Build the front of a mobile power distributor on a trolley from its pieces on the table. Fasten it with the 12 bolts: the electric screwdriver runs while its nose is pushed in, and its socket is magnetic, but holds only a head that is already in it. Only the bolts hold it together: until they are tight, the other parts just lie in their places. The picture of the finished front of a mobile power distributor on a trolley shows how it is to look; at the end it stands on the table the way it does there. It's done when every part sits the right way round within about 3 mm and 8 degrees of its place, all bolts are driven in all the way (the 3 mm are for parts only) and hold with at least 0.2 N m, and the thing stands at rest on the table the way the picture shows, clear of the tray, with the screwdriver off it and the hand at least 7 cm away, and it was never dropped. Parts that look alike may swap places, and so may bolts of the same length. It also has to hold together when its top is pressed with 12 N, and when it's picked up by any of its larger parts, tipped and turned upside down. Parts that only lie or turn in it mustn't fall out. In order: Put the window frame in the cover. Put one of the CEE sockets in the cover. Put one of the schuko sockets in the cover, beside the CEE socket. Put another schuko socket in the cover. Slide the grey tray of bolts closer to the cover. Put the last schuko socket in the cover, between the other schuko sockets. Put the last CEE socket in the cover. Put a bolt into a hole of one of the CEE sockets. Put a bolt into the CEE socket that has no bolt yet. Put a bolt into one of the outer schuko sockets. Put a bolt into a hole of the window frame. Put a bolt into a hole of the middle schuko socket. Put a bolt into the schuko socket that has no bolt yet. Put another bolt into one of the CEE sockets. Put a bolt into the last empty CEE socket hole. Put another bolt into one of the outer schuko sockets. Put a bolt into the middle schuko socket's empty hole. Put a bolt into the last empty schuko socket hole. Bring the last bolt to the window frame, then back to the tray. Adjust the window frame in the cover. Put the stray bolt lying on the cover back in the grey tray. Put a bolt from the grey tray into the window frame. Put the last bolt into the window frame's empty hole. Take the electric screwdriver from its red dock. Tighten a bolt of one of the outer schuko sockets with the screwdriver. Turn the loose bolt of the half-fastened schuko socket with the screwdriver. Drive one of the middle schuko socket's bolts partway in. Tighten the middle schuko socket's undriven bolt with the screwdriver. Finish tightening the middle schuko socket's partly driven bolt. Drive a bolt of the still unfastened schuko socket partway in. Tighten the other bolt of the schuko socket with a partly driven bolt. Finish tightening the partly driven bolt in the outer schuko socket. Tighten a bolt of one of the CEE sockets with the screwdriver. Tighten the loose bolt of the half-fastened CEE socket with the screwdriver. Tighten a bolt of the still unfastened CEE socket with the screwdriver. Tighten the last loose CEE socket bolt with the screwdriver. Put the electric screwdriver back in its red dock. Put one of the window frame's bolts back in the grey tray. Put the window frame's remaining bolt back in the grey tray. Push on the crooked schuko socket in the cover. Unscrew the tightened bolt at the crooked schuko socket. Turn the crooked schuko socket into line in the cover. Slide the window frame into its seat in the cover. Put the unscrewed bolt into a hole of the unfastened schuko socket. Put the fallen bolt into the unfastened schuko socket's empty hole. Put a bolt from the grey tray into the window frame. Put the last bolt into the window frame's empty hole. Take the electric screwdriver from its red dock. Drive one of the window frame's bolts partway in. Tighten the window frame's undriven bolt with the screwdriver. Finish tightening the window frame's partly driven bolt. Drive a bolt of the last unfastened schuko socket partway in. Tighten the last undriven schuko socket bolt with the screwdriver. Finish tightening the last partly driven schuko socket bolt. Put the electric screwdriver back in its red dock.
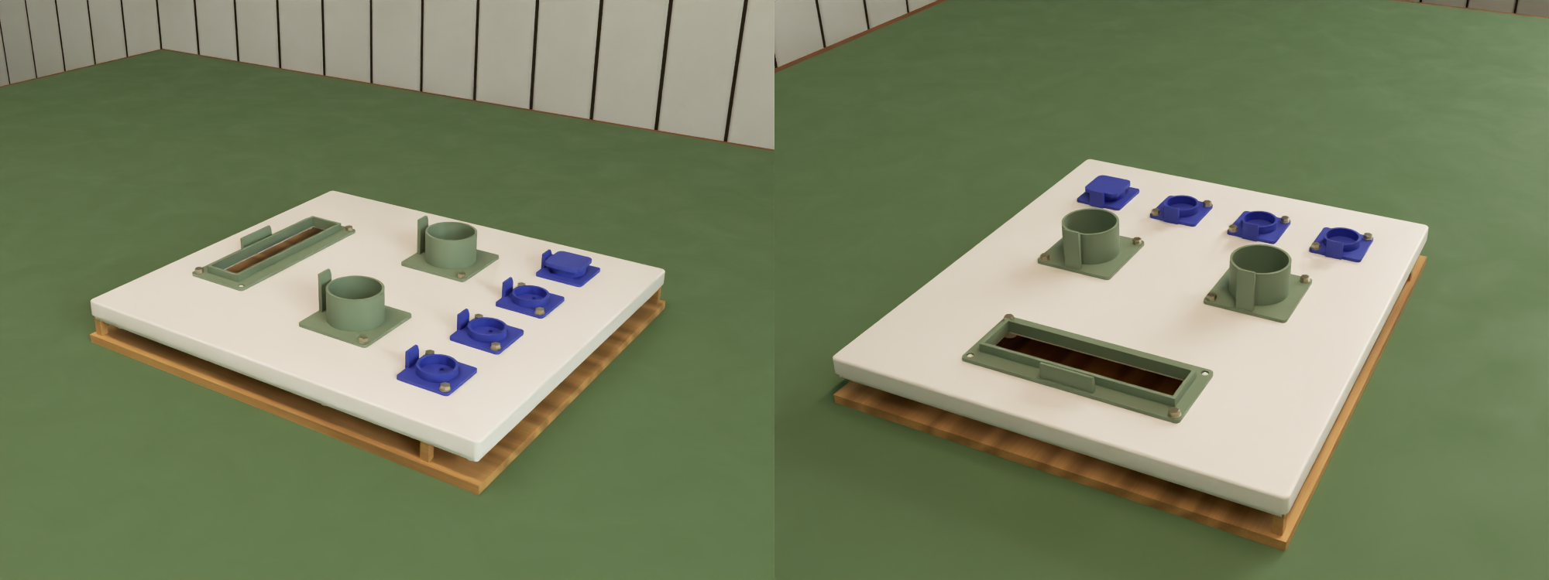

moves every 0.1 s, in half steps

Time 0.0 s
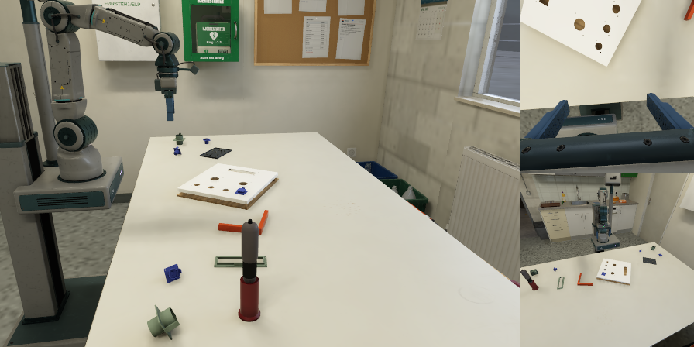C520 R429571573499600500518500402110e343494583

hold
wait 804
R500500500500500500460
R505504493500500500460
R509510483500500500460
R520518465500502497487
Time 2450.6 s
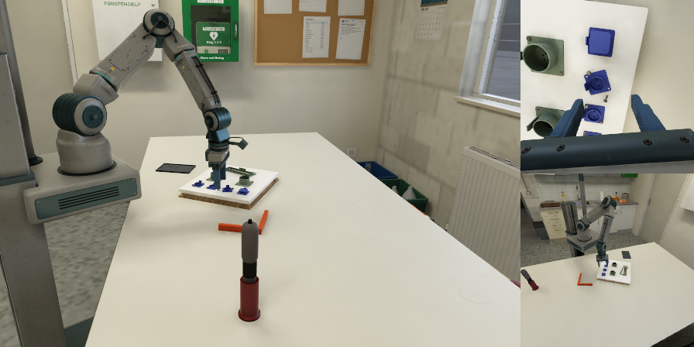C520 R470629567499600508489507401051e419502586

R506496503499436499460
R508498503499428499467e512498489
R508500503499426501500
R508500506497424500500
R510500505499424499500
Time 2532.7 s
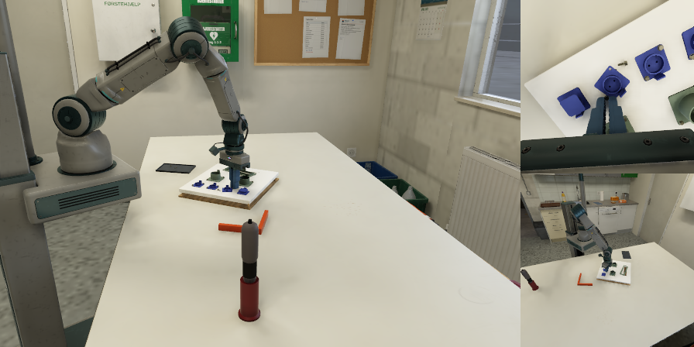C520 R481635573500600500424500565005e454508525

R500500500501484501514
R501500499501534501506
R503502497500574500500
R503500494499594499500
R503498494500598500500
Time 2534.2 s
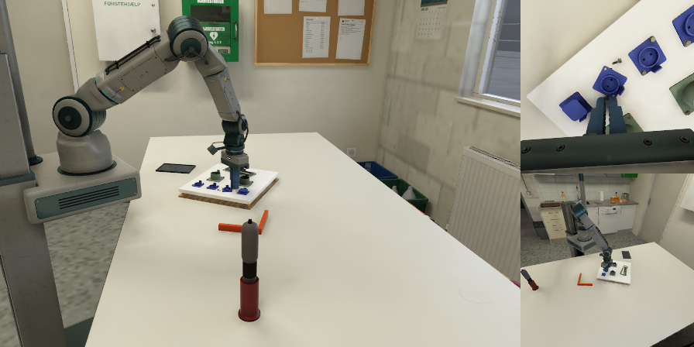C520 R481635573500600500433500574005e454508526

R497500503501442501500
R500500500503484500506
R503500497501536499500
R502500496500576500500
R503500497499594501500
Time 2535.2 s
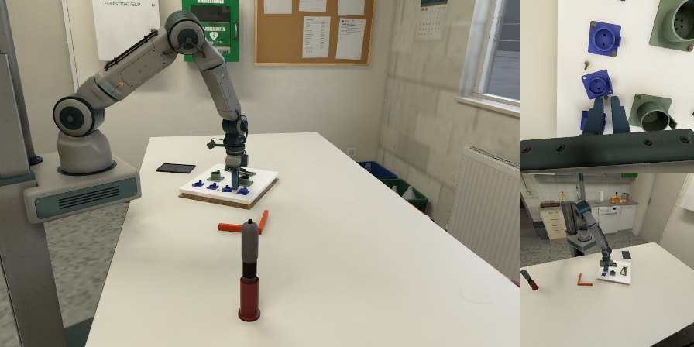C520 R482635572501600501513499599011e451504533

R501500501500466500500
R501500504500426500500
R500502506500406500497
R497502506500402500500
R497502506500402500500
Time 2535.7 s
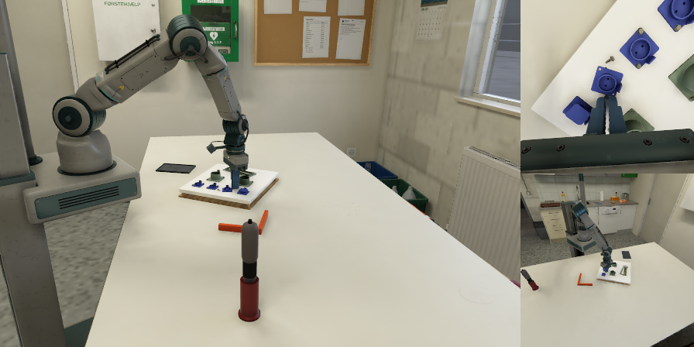C520 R481635573500600501447500585005e453507527

R496502504500410500507
R497502503500442500500
R500502500500484500515
R501502499500536500506
R503500497500574500500
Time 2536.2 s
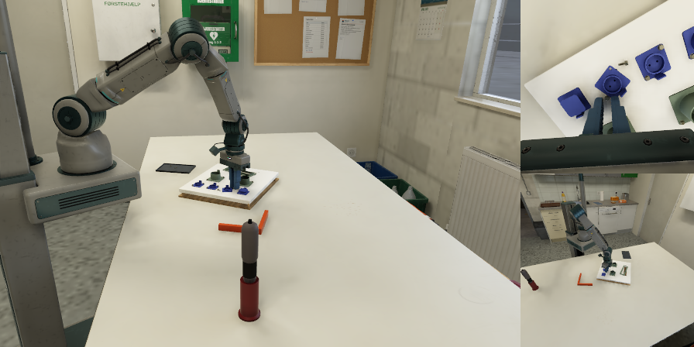C520 R481635573500600501433500575011e455509524

R502498496500594500500
R503498494500598500500
R502500493500598500500
R500500494499590499500
R500500497499558499500
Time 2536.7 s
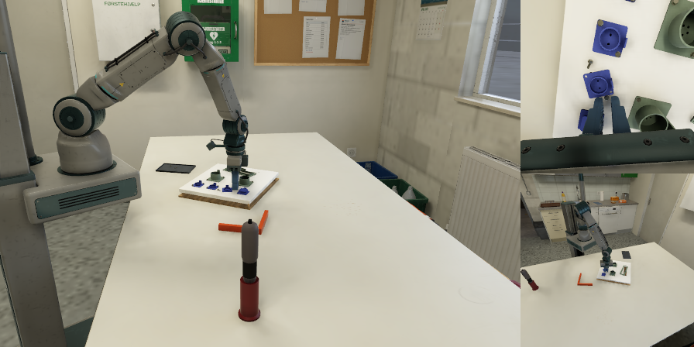C520 R482635572501600500510500599011e451504532

R500500500500516500495
R500500500500464500500
R500500506500424500500
R497500506500406500500
R497500506501404501500
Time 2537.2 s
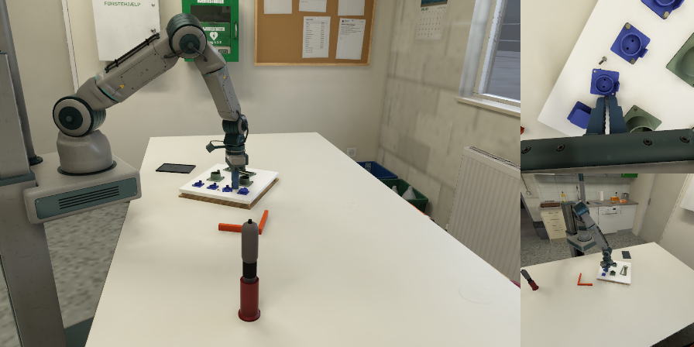C520 R482635573501600500471500596005e453506529

R496500504501402501500
R496500504500408500500
R497500503500442500500
R499500501500478500514
R500500500500496500506
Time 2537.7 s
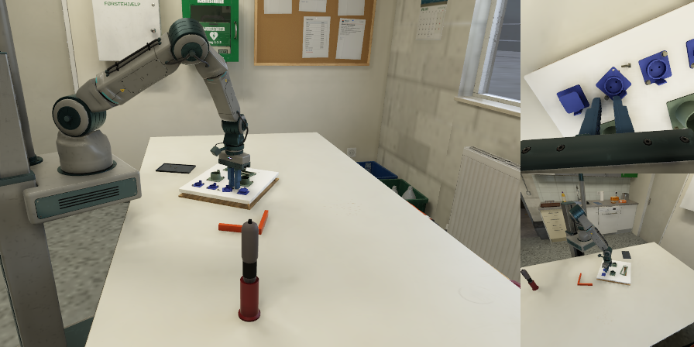C520 R481635573500600501421500561016e455509523

hold
hold
hold
hold
hold
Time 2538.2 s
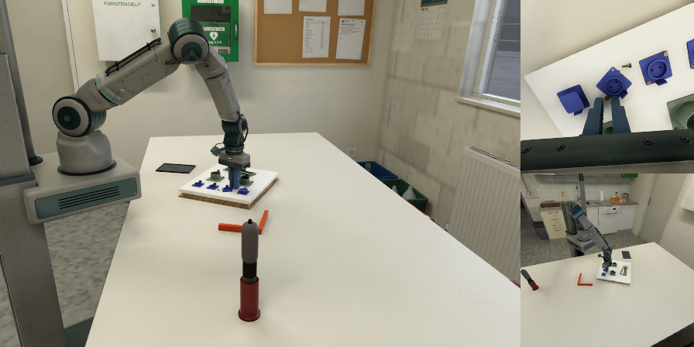C520 R481635573500600501421500561011e455509523

hold
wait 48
R500500500500504500500
R501500499500532500500
R503500497500568500500
R503500497500590500500
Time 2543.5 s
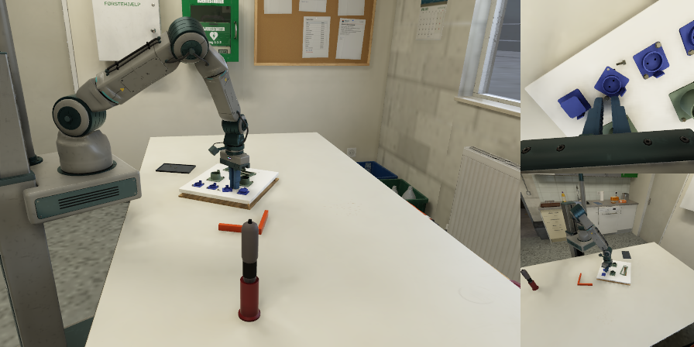C520 R481635573500600501437500578011e454508525

R503500494500596500500
R502500496500598500500
R500500494500594500500
R500500497500566500500
R501500499500526500495
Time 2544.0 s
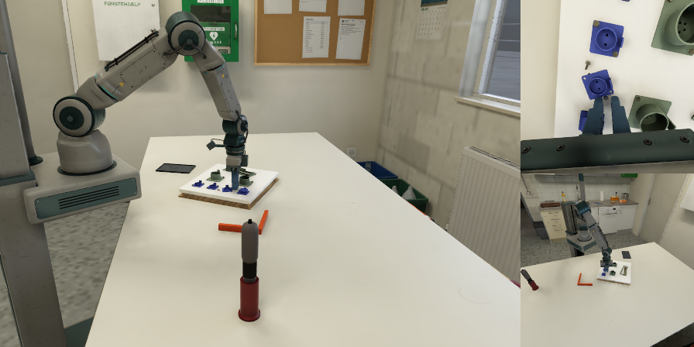C520 R481635572501600500512500599011e451504533

R500500500500474500500
R500500503500430500500
R500500506500408500500
R497500506500404500500
R496500504500402500500
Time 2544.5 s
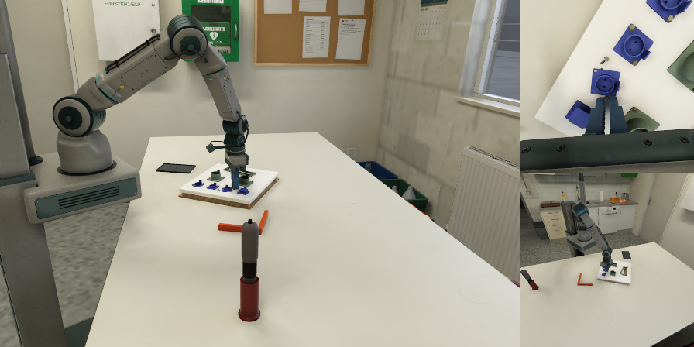C520 R481635573500600500458500591006e453507528

R496500504500404500500
R497500503500434500500
R499500501501476501504
R501502499501526501500
R503502494500568500500
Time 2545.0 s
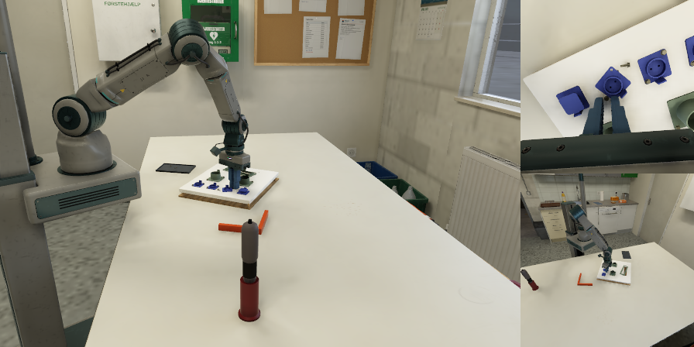C520 R481636573500600501426499567010e455510524

R503500494499592499500
R502500496500598500500
R502498496500598500500
R502498493500594500500
R500498494499566499500
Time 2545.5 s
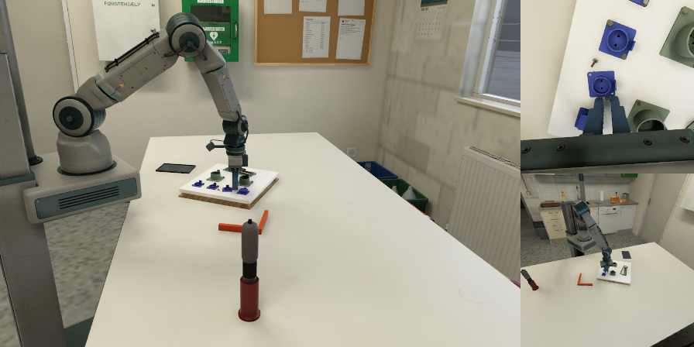C520 R481635572500600500493500600010e452505531

R500500497500526500496
R499500501500474500500
R501500504500430500500
R500500506500408500500
R498500507500404500500
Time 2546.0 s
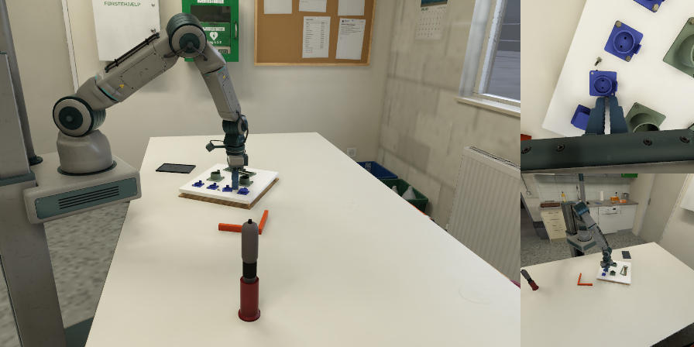C520 R481635573501600500474500597006e453506529

R497500506500402500497
R497500506500404500505
R498500504501434501500
R501500501501474501515
R501500499501526499504
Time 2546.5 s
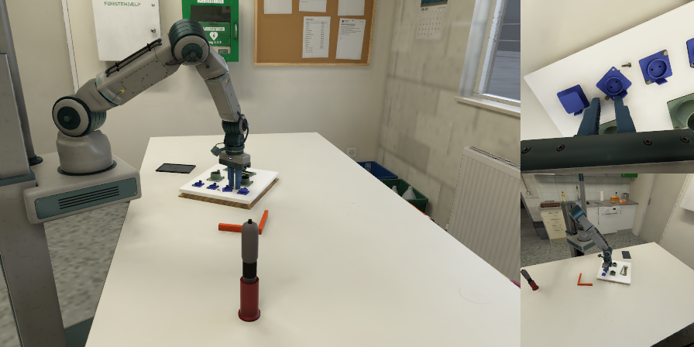C520 R481635573500600501421499562021e455510523

R502500496500570500500
R502498496500592500500
R503498494500598500500
R500498494500598500500
R500500494500594500500
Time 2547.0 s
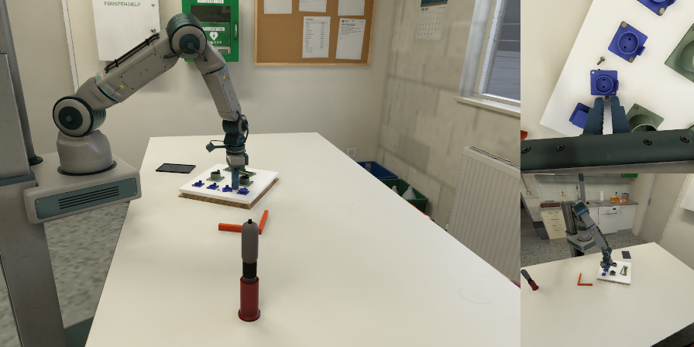C520 R482635572501600501476499597010e452506530

R502500496500564500500
R500500500500526500496
R499500501500474500500
R498500504500432500500
R497500506500408500500
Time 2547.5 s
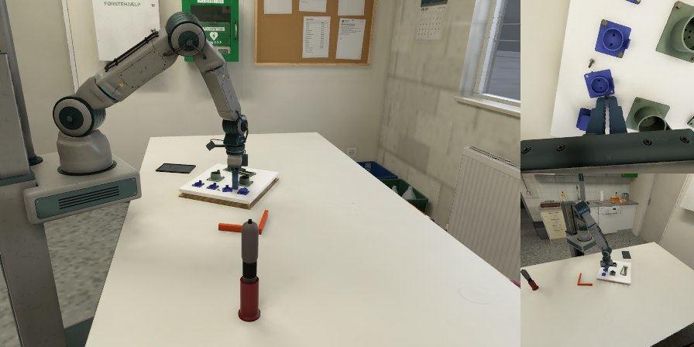C520 R482635572501600501499499600005e452505530

R497500506500402500497
R496500504500402500500
R496500504500406500500
R497500503500434500507
R499502501500474500514
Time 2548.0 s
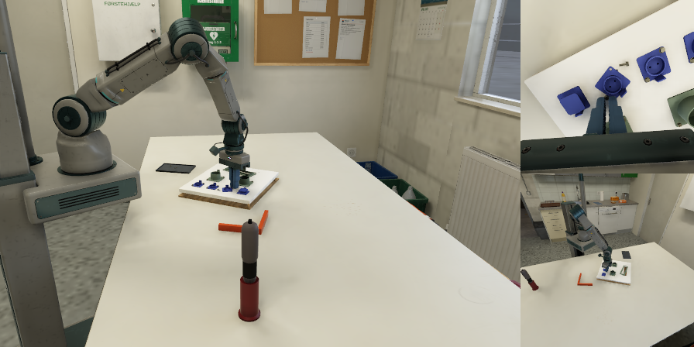C520 R481635573501600501423500564005e455509523

R501502499500526500506
R502500496500568500500
R504498496500592500500
R503500494500598500500
R503500494500596500500
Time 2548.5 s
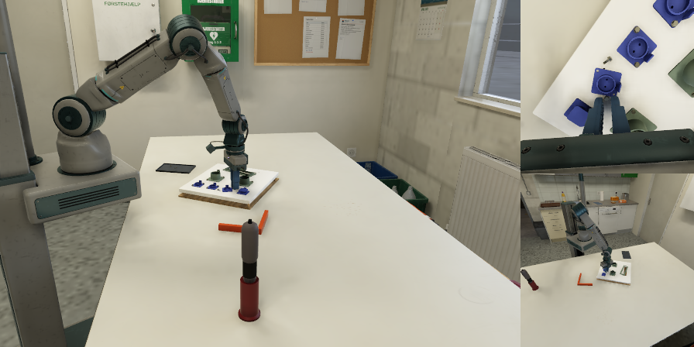C520 R481635573501600501468500595011e453507528

R500500494500594500500
R499498496500566500500
R499500499500526500496
R500500503500474500500
R501500504500430500500
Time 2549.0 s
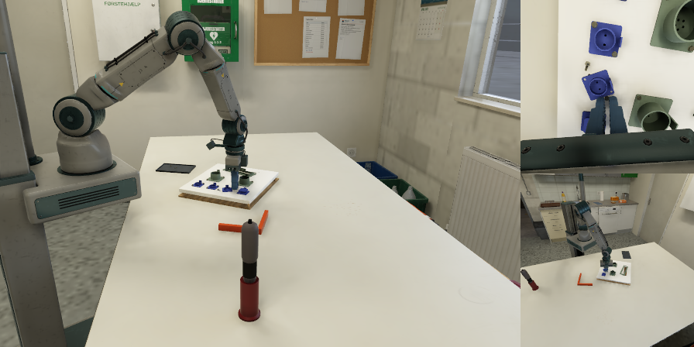C520 R481635572501600500512500599006e451504532

R500500506500408500500
R500502506500402500497
R498502504500402500500
R498502504500406500500
R498502504500434500507
